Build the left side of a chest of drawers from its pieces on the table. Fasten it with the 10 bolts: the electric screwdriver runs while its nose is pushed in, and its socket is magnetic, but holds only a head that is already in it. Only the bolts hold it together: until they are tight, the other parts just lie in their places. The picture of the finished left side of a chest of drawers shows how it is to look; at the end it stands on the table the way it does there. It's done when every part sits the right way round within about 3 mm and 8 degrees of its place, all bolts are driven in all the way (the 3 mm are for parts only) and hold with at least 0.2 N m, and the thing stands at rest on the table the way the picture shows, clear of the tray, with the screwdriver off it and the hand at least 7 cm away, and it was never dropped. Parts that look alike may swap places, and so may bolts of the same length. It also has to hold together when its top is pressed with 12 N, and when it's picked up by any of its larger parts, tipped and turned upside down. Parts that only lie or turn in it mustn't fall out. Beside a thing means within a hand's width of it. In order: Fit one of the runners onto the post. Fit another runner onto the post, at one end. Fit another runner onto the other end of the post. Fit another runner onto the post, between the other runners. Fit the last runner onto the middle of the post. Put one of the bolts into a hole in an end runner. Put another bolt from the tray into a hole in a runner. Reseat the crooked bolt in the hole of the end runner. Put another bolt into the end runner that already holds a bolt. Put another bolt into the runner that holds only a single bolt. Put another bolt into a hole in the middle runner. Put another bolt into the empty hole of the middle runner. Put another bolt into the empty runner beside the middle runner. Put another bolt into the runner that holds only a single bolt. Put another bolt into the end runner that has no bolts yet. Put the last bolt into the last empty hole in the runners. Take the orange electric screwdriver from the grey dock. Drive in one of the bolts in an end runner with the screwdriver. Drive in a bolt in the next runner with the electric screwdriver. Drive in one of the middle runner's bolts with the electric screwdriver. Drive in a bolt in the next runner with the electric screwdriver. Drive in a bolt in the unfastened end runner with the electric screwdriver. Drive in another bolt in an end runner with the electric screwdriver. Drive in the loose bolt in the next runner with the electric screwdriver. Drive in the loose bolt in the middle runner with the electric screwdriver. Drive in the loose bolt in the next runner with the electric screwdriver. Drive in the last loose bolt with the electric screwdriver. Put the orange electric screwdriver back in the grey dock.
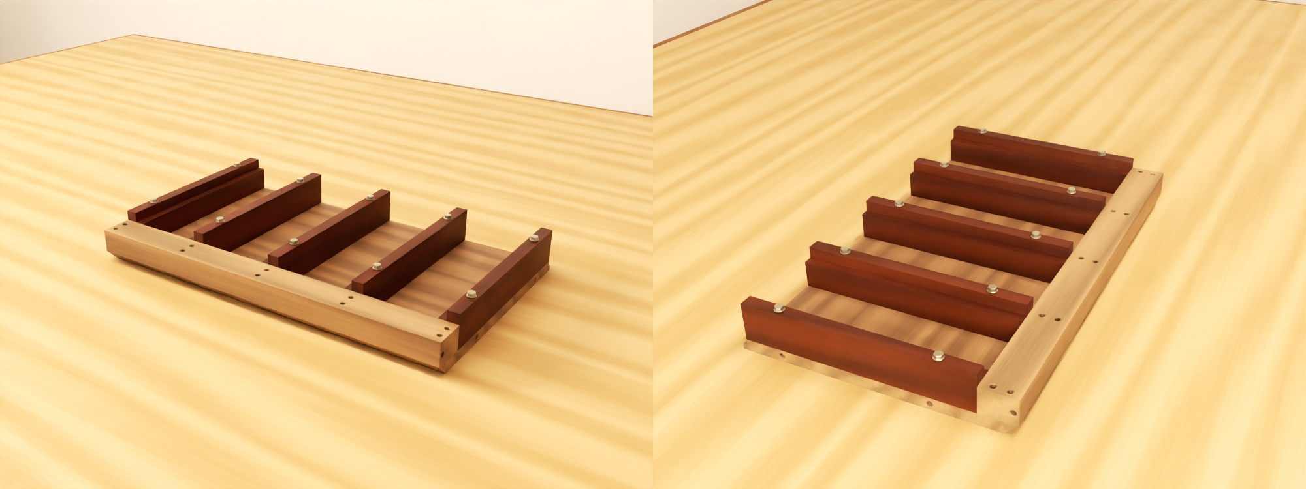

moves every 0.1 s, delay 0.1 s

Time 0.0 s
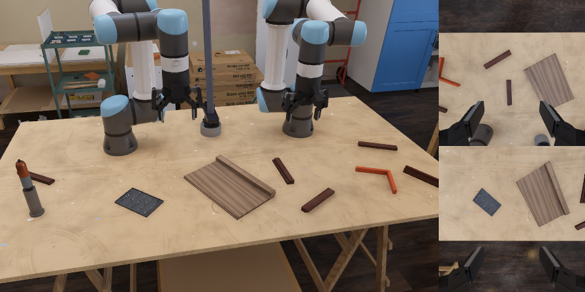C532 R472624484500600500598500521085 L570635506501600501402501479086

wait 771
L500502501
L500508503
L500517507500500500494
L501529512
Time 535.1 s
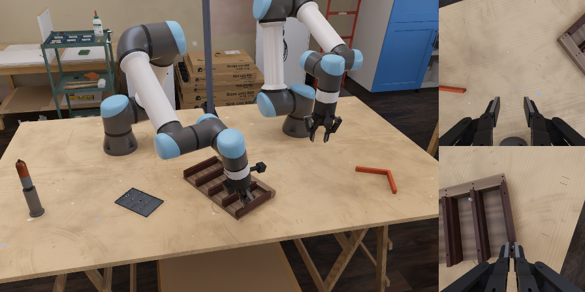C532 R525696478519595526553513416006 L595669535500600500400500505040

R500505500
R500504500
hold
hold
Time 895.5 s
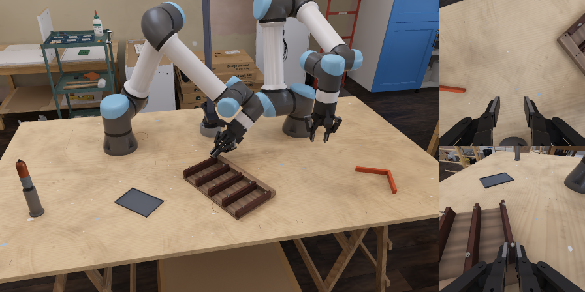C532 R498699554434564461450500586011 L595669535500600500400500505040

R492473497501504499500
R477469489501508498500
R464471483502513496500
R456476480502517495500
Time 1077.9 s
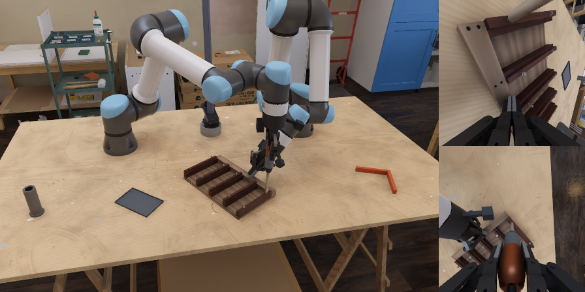C532 R546663497501600500504500400030 L534703524442578477427438471000

R500507500
hold
R500506500
hold
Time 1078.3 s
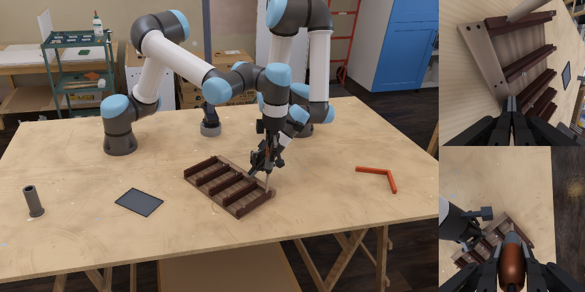C532 R546664497501600500504500400030 L534703524442578477427438471000

R499506500
R499506500
hold
R500507500
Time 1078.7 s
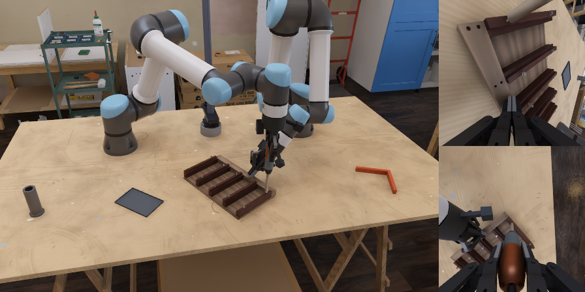C532 R546664497501600501504501400030 L534703524442578477427438471000

hold
hold
hold
hold
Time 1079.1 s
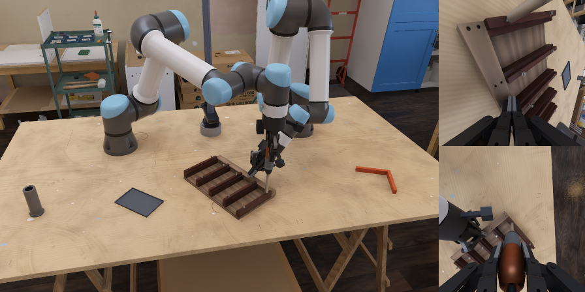C532 R546664497501600501504501400030 L534703524442578477427438471000

hold
hold
R500507500
hold
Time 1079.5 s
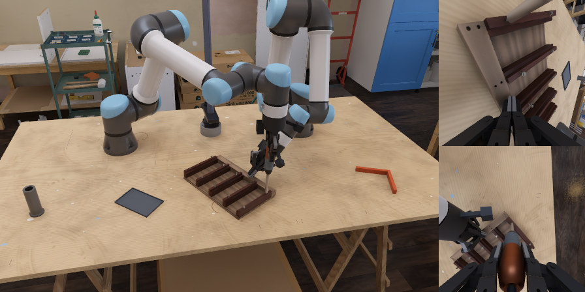C532 R546664497501600501504501400030 L534703524442578477427438471000

hold
hold
hold
hold
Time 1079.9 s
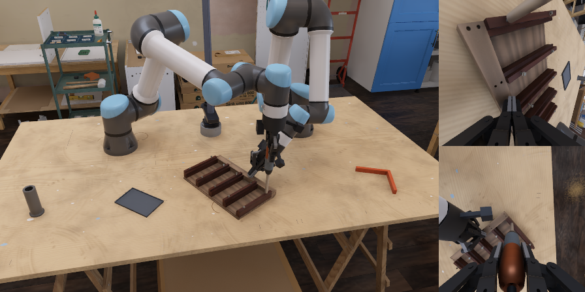C532 R546664497501600501504501400030 L534703524442578477427438471000

R499507500
hold
hold
hold
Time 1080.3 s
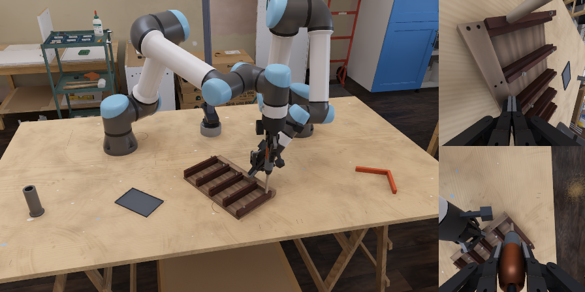C532 R546664497501600501504501400030 L534703524442578477427438471000

hold
R500507500
hold
hold
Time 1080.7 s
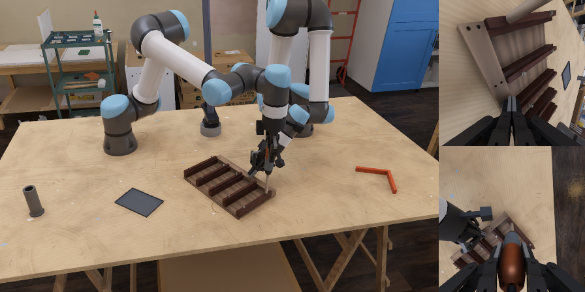C532 R546665497501600501504501400030 L534703524442578477427438471000

hold
hold
hold
hold
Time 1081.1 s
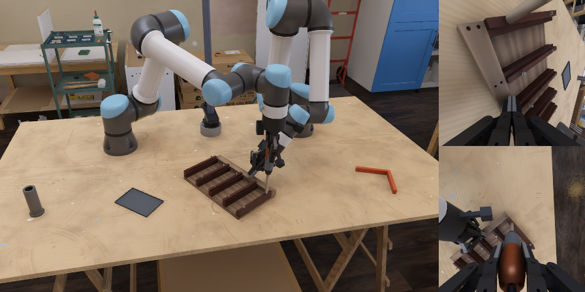C532 R546665497501600501504501400030 L534703524442578477427438471000

hold
R500507500
hold
hold
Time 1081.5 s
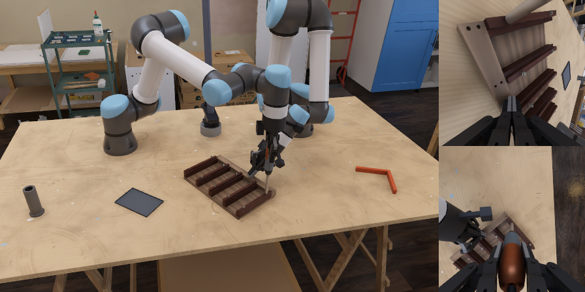C532 R546665497501600501504501400030 L534703524442578477427438471000

hold
hold
hold
hold
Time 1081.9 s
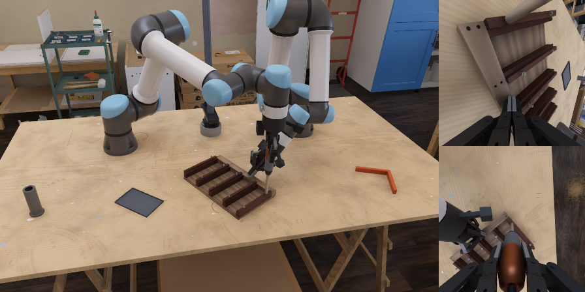C532 R546665497501600501504501400030 L534703524442578477427438471000

hold
R499507500
hold
hold
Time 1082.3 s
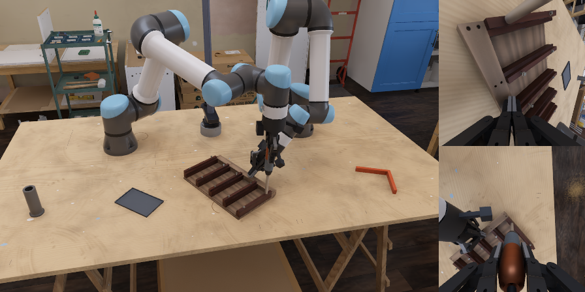C532 R546665497501600501504501400030 L534703524442578477427438471000

hold
hold
hold
hold
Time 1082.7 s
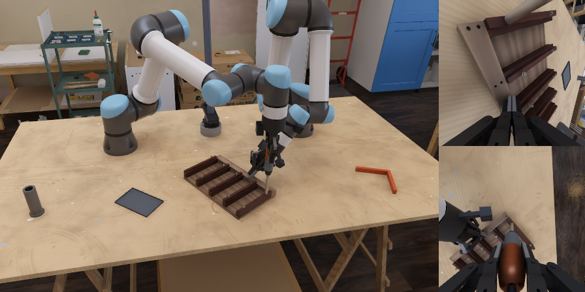C532 R546665497501600501504501400030 L534703524442578477427438471000

R500507500
hold
hold
hold
